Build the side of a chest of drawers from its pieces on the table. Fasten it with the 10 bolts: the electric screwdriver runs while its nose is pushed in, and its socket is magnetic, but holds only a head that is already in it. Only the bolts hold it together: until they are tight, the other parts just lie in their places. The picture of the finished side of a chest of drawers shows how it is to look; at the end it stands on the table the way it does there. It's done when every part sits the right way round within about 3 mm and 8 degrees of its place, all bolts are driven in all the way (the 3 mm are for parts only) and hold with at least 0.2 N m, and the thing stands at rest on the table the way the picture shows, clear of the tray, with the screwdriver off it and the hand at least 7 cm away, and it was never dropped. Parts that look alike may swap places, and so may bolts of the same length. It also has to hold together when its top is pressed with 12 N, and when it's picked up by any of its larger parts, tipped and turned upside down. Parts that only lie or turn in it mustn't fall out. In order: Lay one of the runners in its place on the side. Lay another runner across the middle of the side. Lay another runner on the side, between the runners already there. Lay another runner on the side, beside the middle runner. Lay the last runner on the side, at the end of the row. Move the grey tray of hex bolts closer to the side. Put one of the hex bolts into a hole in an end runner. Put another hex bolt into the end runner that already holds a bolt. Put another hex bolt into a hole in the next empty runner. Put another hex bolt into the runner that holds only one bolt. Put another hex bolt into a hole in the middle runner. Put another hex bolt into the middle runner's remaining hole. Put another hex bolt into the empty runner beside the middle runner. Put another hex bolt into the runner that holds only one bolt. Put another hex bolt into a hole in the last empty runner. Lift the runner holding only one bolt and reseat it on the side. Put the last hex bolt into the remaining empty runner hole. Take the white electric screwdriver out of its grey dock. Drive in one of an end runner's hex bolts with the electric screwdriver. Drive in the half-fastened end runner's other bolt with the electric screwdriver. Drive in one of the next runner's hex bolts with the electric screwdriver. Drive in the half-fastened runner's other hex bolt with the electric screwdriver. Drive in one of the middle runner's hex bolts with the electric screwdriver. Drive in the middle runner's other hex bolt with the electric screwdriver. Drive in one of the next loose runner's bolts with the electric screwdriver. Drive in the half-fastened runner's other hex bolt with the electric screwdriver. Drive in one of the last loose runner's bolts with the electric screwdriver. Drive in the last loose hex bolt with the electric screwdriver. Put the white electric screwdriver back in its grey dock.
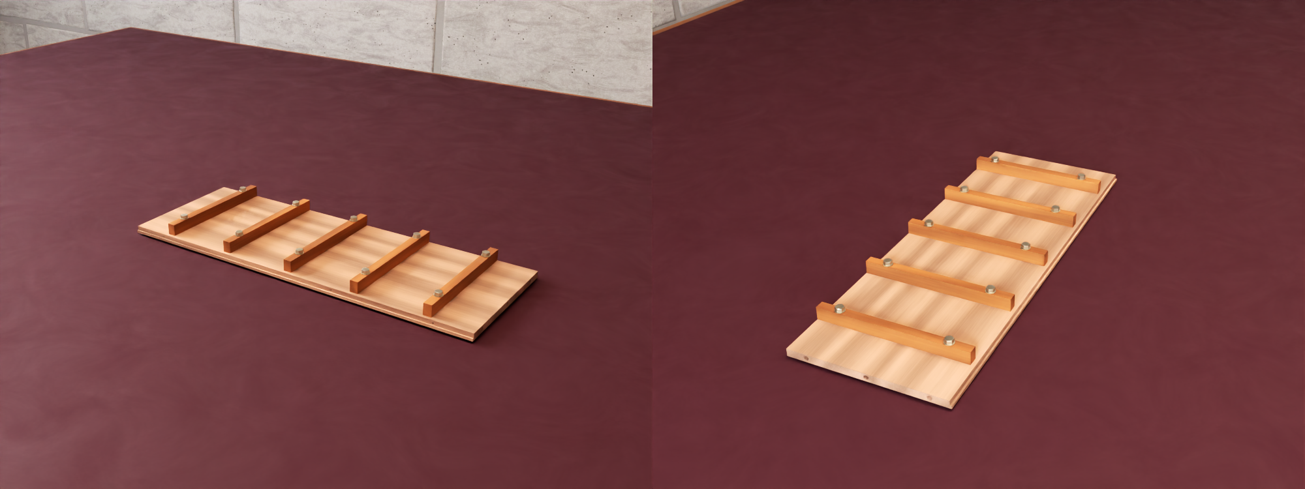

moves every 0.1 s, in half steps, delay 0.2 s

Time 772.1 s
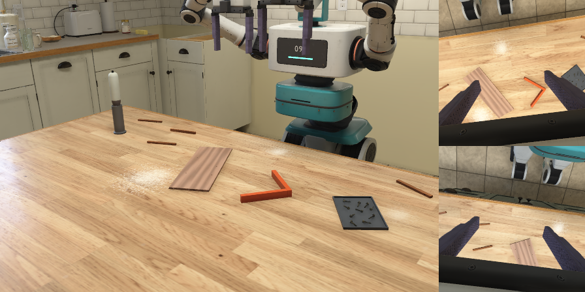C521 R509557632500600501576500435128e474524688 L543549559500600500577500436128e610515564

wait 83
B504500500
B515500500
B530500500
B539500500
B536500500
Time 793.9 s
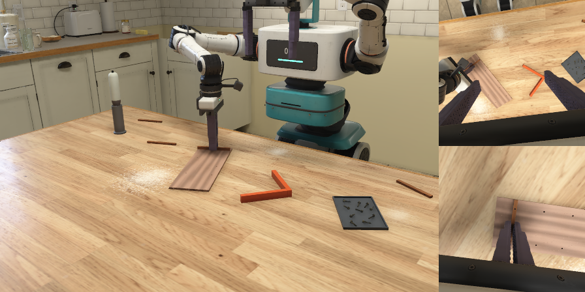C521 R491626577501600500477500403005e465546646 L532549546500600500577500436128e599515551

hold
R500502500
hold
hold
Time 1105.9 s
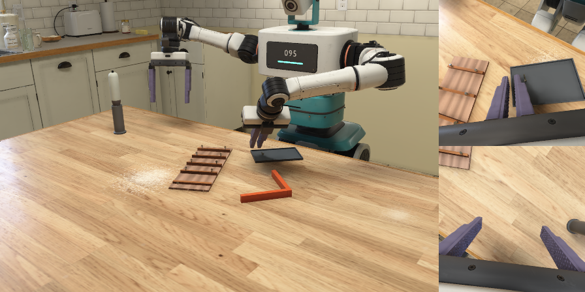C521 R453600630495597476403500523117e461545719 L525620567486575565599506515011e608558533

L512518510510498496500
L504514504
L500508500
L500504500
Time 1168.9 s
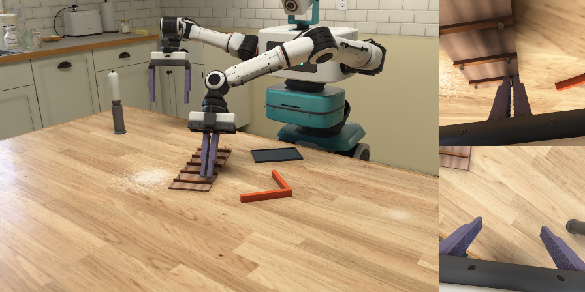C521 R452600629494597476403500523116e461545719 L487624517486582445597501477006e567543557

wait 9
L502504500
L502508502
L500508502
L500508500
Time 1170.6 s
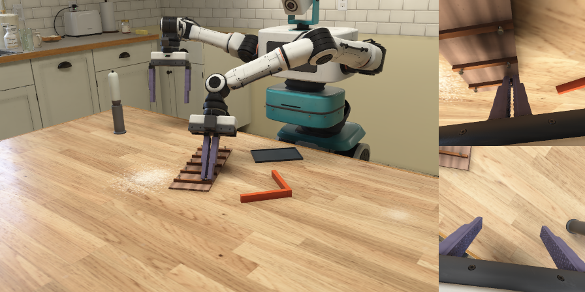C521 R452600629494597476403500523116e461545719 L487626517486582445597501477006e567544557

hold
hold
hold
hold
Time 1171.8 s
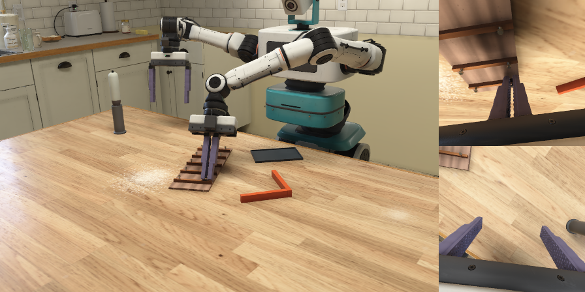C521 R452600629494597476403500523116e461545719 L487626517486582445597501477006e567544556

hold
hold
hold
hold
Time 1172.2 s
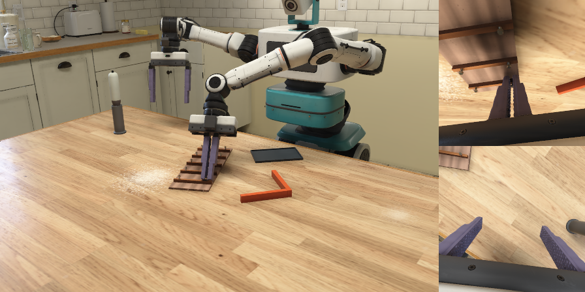C521 R452600629494597476403500523116e461545719 L487626517486582445597501477006e567544556

hold
hold
hold
hold
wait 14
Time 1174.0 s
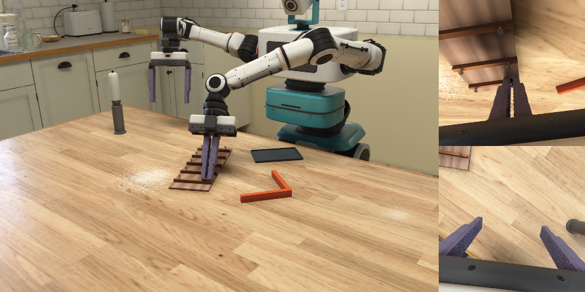C521 R452600629494597476403500523116e461545719 L487626517486582445597501477006e567544556

hold
hold
hold
hold
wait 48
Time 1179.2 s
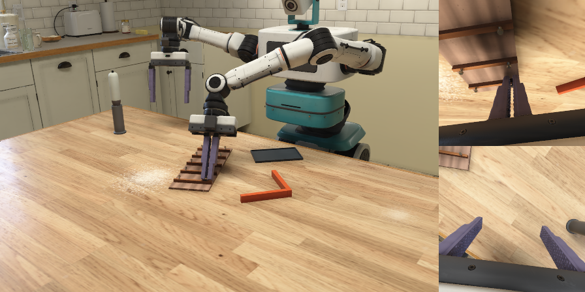C521 R452600629494597476403500523116e461545719 L487626517486582445597501477006e567544556

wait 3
R498498500500502500500 L500504500500500500506
R496492502498506498500
R492482504496512496500
R486470506494524494500 L500500500
R480458507492534492460
R476444511490544490460
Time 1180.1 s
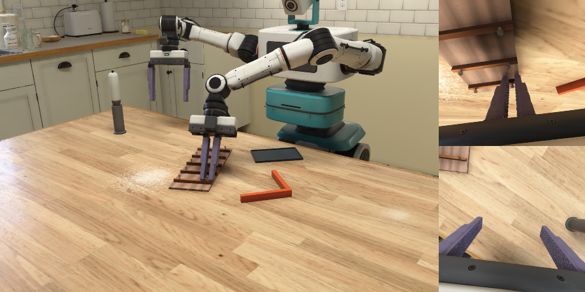C521 R451598630495597475404502528116e461545720 L487626517486582445597501477012e567544556

R470432513488554486460
R468428515487558482500 L500496500
R468424515485558482460 L500490502
R466424515485558482475 L502482508502498500500
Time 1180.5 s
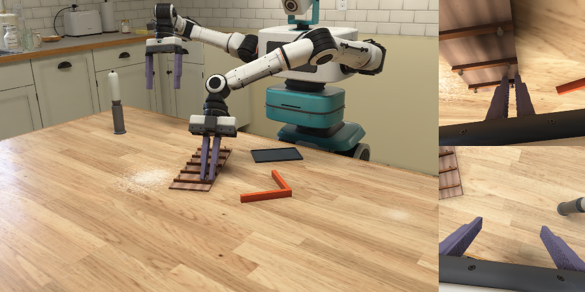C521 R446586632493595469419513558108e463545722 L487626517486582445597501477012e567544556

R466424513485558478500 L502478510504496504500
R466424513485558478500e506474496 L500476514508494512500
R466424513487556478500 L499476520513488520536
R466422513485556476500 L499480522519482529500
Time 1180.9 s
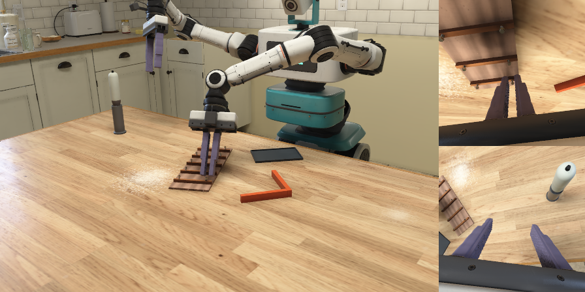C521 R438569635493592461456532584073e464544723 L487623519486583446598503478012e568542556

R466424515485556474500 L499488526527476535500
R466424515485556474500 L497494530535470539500
R466426515485554472500 L495496530541468543500
R466428515483552472500 L495498530543468543500
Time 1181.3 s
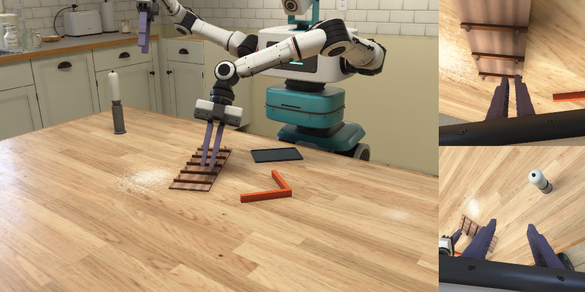C521 R431551638492588454503547588062e465537721 L487618524474586455596526493016e576538551

R466432513483552472500e510462484 L495498530545466541500
R468452513485550470500 L495498530549468539500
R470478511487546472500 L495498530551468535500
R472512509489542474500 L493498530553468533500
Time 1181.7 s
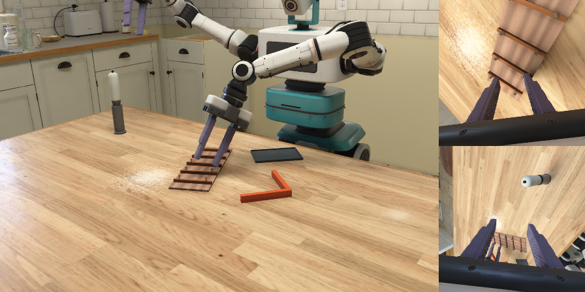C521 R423535641491584446548551572062e466530718 L486618531454585474580552529048e589539543

R474540511489538476500 L493498530555470532500
R476568509489532478500 L495498530557472530500e549540477
R478588509489530478500 L495496530559474528500
R480598509489530478500 L495498530559478526500
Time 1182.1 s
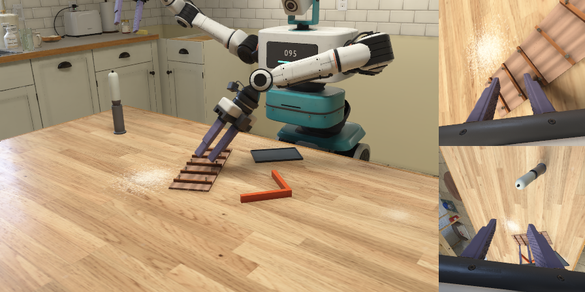C521 R416536644490580441578543546062e466532719 L484617537436577494554550568048e601547536

R482600510489528478500 L495502528555480524500
R482600510491528478500 L497508526550482517500
R480600509491528478500 L497512520542488513500
R480600509489526478500 L498520514530492511500
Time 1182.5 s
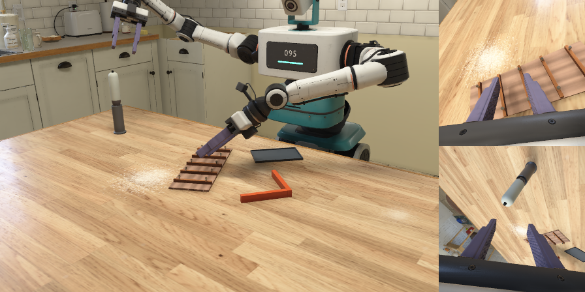C521 R412557646490577437592531523062e465549729 L483617544422561512531522592048e610558532

R480598509489526476500 L500526508520494507500
R482590506491524478500 L500526506
R482582498493522480500 L500526502502500502500
R484568486494518484500 L500524504
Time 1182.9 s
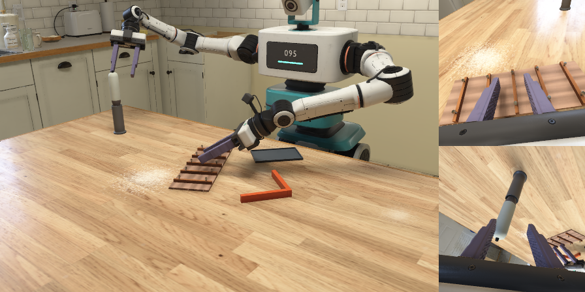C521 R407579648490573433599514500062e468562735 L483621547416551519523501597048e613568532

R485554476494512490500 L500520502
R487536464496506494500 L500514500
R489524456498504496500 L500520500
R491516454 L502524500
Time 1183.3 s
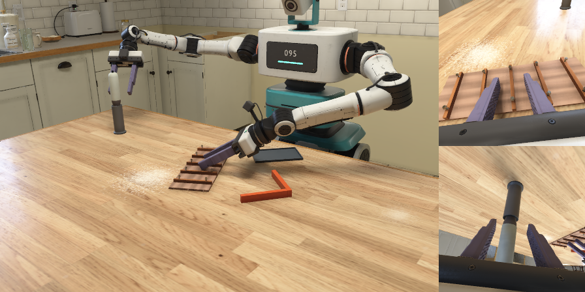C521 R403595645489571431599502487062e469565736 L483625548415549520523500597048e613572532

R491512458 L504526500
R493508466 L504528500
R495506476
R496502486
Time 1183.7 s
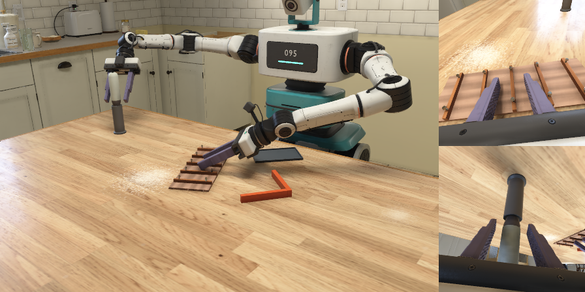C521 R402599635490571430599500485062e466560731 L482625548414547520523500597048e613574532

R498502492
hold
hold
hold
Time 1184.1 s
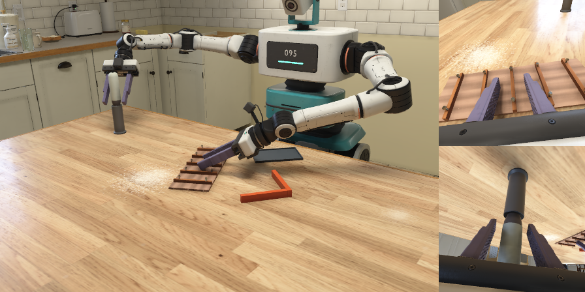C521 R401600632489571430599500485062e464558729 L482625548414547520522500597048e613574532

hold
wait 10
R498502496
R498502496500500500460
R498502496502500500460
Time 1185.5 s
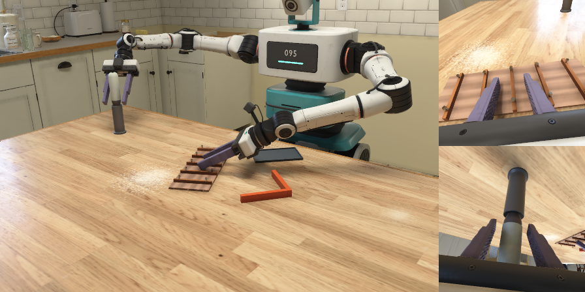C521 R401599632489571430599500485062e464558729 L482625548414547520522500597048e613574533

R498502498502500500460
R498502498500500500500
R498502500500500500460
R500502500500500500464
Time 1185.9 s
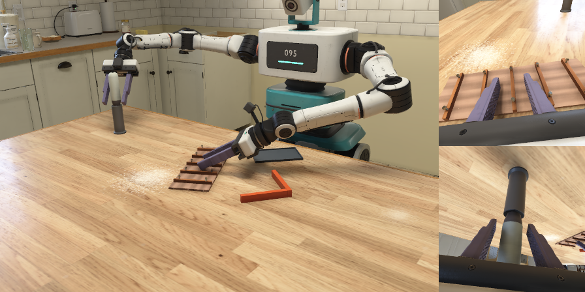C521 R401599631489571431599500485051e464557728 L482625548414547520522500597048e613574533

hold
hold
hold
hold
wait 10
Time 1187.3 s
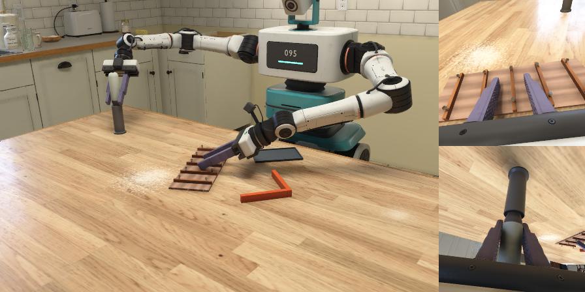C521 R401599631489571430599500485036e464558729 L482625548414547520522500597048e613574532

hold
hold
hold
hold
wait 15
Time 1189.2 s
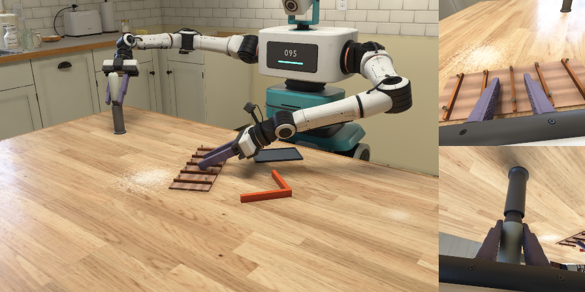C521 R401599631489571430599500485036e464558729 L482625548414547520522500597048e613574532

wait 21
R500500500
R500494500
R500482500
R500464498
R500450498
R500440498
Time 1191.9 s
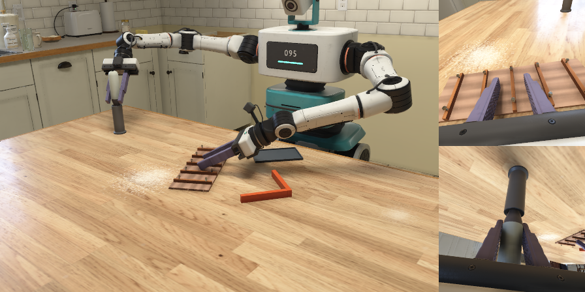C521 R401597631489571430599500485036e464558729 L482625548414547520522500597048e613574532

R498430498
R500426498
R500426498
R500428498
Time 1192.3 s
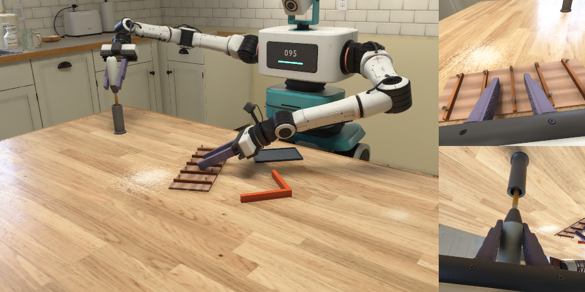C521 R401583631489571431599500485036e463555727 L482625548414547520522500597048e613574533

R506434494500498500500
R520448485502494500500
R533464477504492500500
R549480467504488500500
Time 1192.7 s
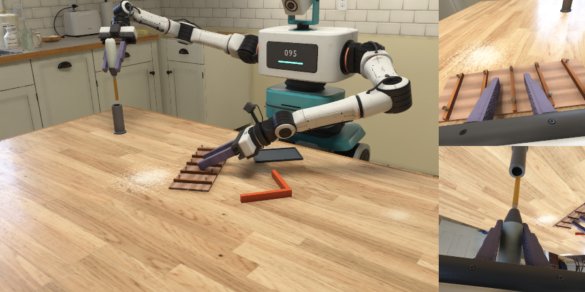C521 R403568631490571431599500486036e462549724 L482625548414547520522500597048e613574533

R563496458504484500500
R577510450504480500500
R586518446504478500500
R586520446504478498500
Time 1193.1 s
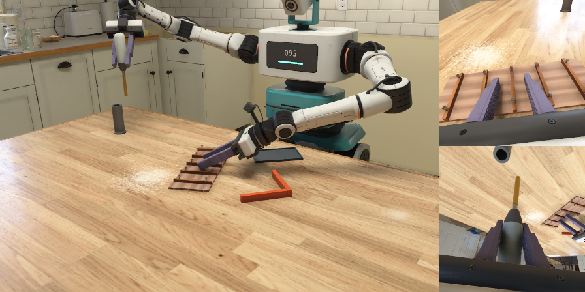C521 R415565623497574432600501496036e462546721 L482625548414547520522500597048e613574532

R586520446504478498500e496486484
R588520446504478498500
R588518446502478500500
R586520444500478500500
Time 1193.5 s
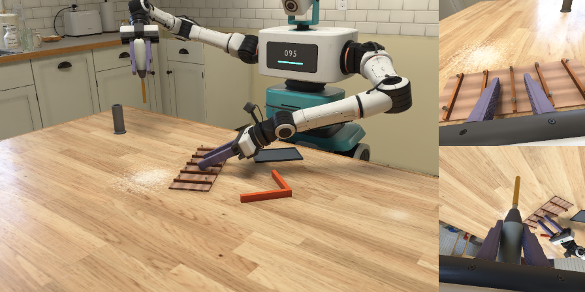C521 R435570611508576435599501513036e461545719 L482625548414547520522500597048e613574532

R586520444500478498500
R586518446500476498500e493480464
R586518446500476498500
R586518446498478498500
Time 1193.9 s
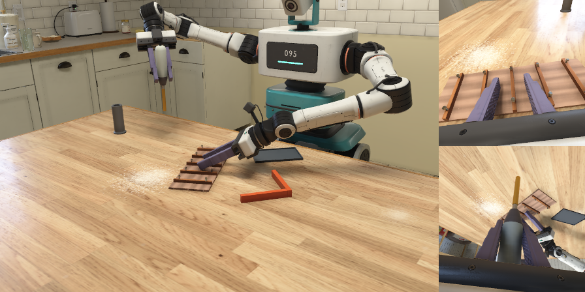C521 R455574599519576438595500530036e459542713 L482625548414547520522500597048e613574532

R588518446498478498500
R588516446496478498500
R588518446496478496500e495484446
R586518446496480496500
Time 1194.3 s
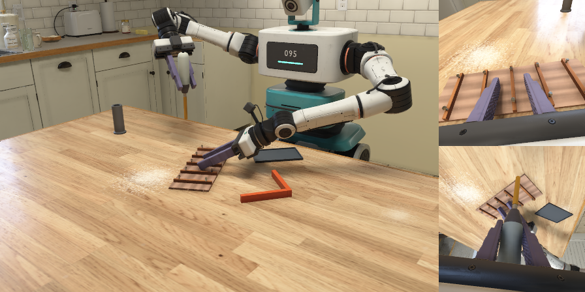C521 R475578587531576442589499546036e458538703 L482625548414547520522500597048e613574532

R581520448496480498500
R575520452494480498500
R563520458494484498500
R547524467496488498500
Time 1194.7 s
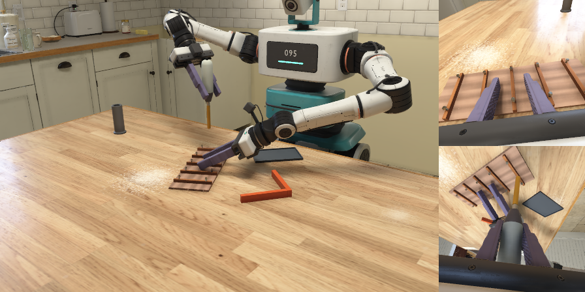C521 R494583576541573446580499560036e457535689 L482625548414547520522500597048e613574533

R533526477496492498500
R516526486498496498500
R504524494
R500520496
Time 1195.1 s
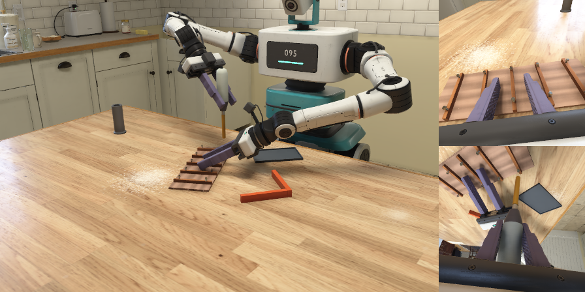C521 R505588570547571448575500567036e457537679 L482625548414547520522500597048e613574533

R498514498
R498508500
hold
R498502500
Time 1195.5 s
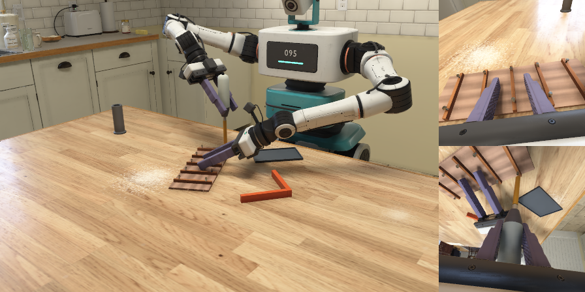C521 R505592569547571448574500567036e457538678 L482625548414547520522500597048e613574533

hold
hold
hold
hold
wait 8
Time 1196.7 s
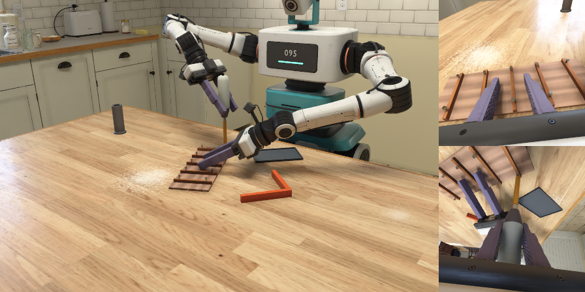C521 R505593569547571448574500567036e456539678 L482625548414547520522500597048e613574533

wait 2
R498502498
R496504498
R496506498
R498506498
R498506500
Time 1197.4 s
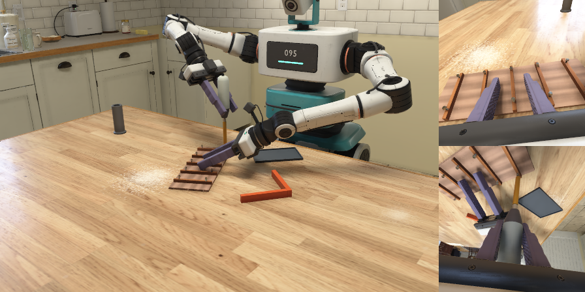C521 R505593569547571448574500567036e456539678 L482625548414547520522500597048e613574533

R500506500
R500506498
hold
R498502498
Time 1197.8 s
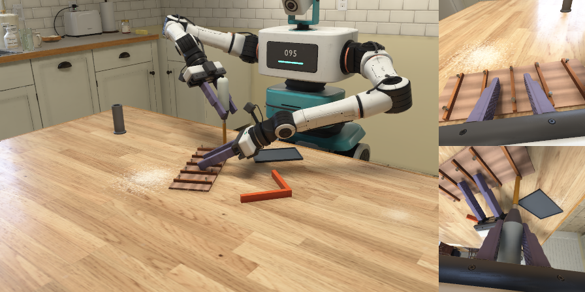C521 R505595569547571448574500567036e456539678 L482625548414547520522500597048e613574533

R498500498
hold
hold
hold
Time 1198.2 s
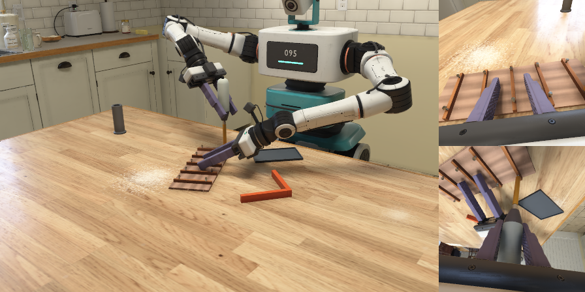C521 R505595569547571448574500567036e456540678 L482625548414547520522500597048e613574533

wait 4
R500500500
R500506500
R500510500
R500514500
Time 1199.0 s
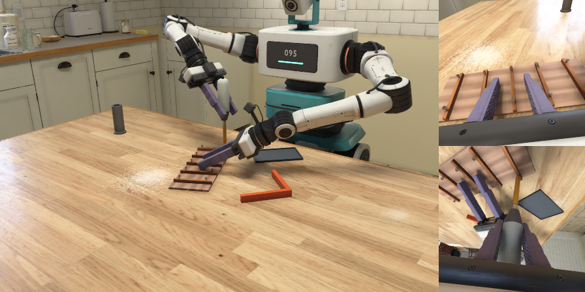C521 R505595569547571448574500567036e456540677 L482625548414547520522500597048e613574533

R500516500
R500514500
R500514500
hold
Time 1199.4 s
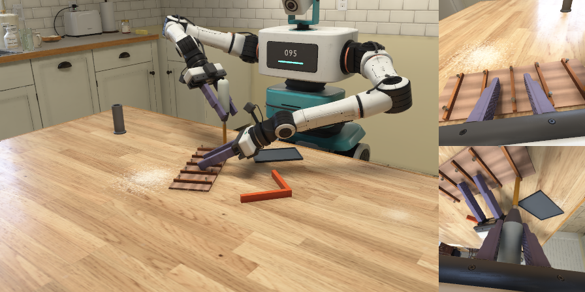C521 R505596569547571447575500567036e456540678 L482625548414547520522500597048e613574533

hold
hold
hold
hold
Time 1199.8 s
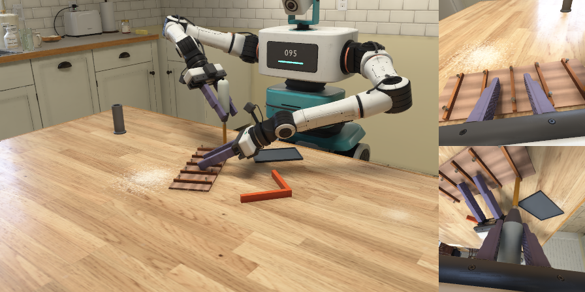C521 R505596569547571447575500567036e456540678 L482625548414547520522500597048e613574533

hold
hold
hold
R500514500
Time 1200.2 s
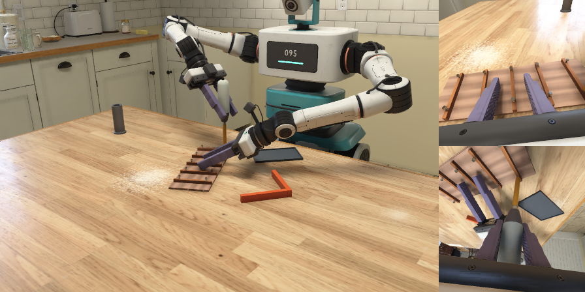C521 R505596569547571447575500567036e456540677 L482625548414547520522500597048e613574533

hold
hold
hold
hold
